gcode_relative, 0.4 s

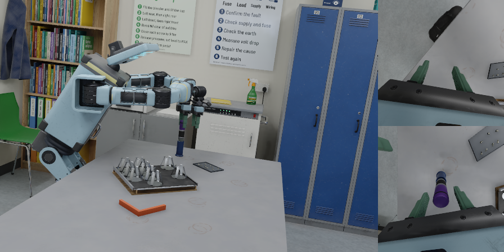R 535 44 187, 1 0 -100, 27 -96 0, 62. L 619 192 160, 0 0 -100, 27 -96 1, 58. Base. Camera 427 -2286 649, 6 98 -20, 99 -4 11

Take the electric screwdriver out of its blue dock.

T1 G91 G1 X0.8 Y1.1 Z-36.3 A-0.1 B0.1 C0.0 S61.5
